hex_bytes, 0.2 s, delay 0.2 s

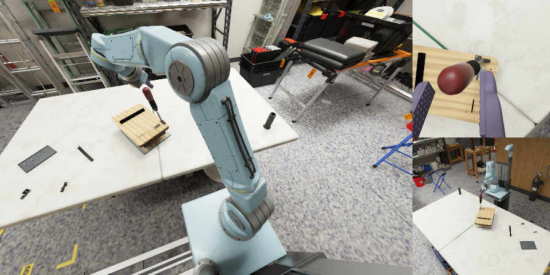R -244 324 543, 21 84 50, 93 -1 -37, 48. Base. Camera 673, 0 78 62, 100 0 0

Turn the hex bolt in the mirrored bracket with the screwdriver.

7C37C68807AF7D67C8575800800800
